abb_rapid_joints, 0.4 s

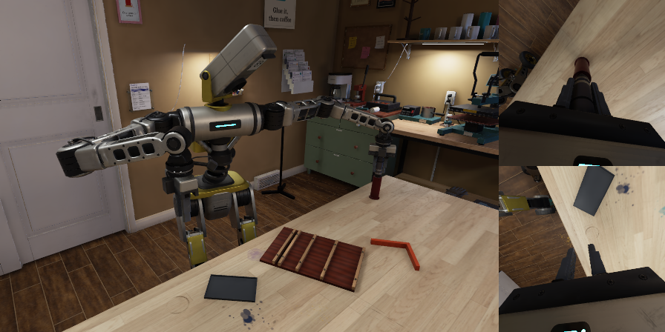R joints 81 57 -70 118 -89 103 -38, 382 -227 256, 0 0 -100, 99 14 0, 25. L joints 78 105 -100 57 -75 74 -95, 158 739 146, 1 -1 -100, 71 70 0, 29. Torso joints 426. Base. Camera 1118 -376 679, -85 39 -36, 42 91 0
T_ROB_R: MoveAbsJ [81.0,57.1,-70.1,118.4,-88.6,103.0,-37.6], vmax, fine, tool0;
T_ROB_R: g_MoveTo 24.7;
T_ROB_L: MoveAbsJ [78.4,105.0,-99.7,57.3,-75.3,74.3,-95.4], vmax, fine, tool0;
T_ROB_L: g_MoveTo 29.4;
Set_torso [426.2];
Set_base [0.0,0.0,0.0];

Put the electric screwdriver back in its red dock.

T_ROB_L: MoveAbsJ [78.3,104.9,-99.8,57.1,-75.2,74.3,-95.5], vmax, fine, tool0;
T_ROB_L: g_MoveTo 52.5;
Set_base [0.0,0.1,0.0];
